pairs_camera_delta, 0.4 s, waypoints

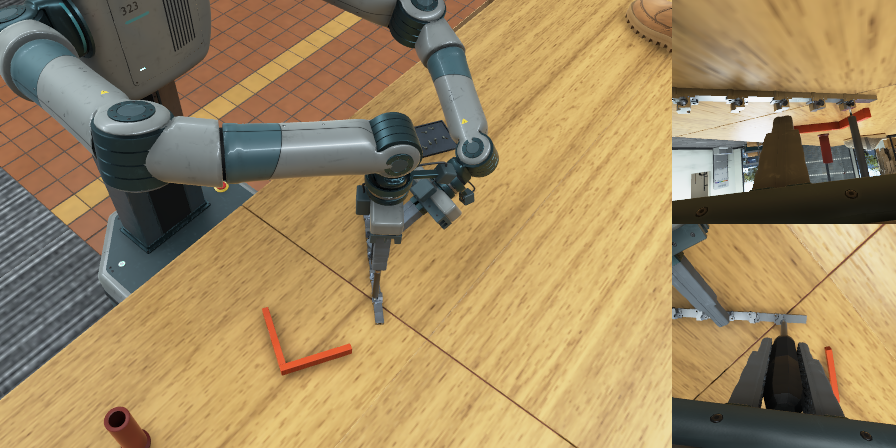R 74 51 1037, -1 61 79, -4 79 -61, 29. L 77 37 1203, -74 65 16, 49 69 -53, 0. Base. Camera 1020, 0 -61 -79

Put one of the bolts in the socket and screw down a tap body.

R: position x=+0 y=+1 z=+2 rotation rx=-0.1 ry=+0.0 rz=+0.0 grip=-10 | L: position x=+0 y=+0 z=+0 | base forward=+0 left=+0 turn_left=+0.0
